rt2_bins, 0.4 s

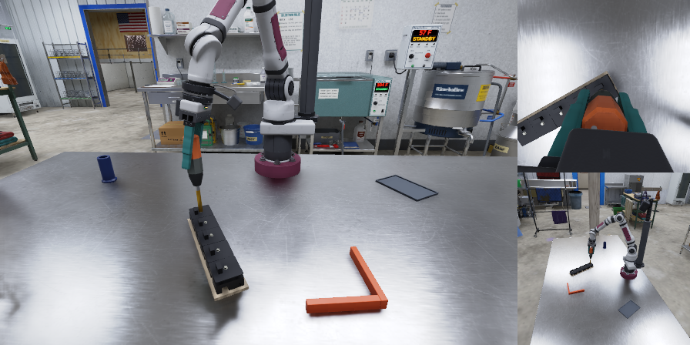R 347 -202 923, 7 -20 -98, -99 12 -9, 33. Camera 896 -5 1137, -91 -7 -40, -7 100 -1

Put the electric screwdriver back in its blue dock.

0 119 123 126 138 110 128 255
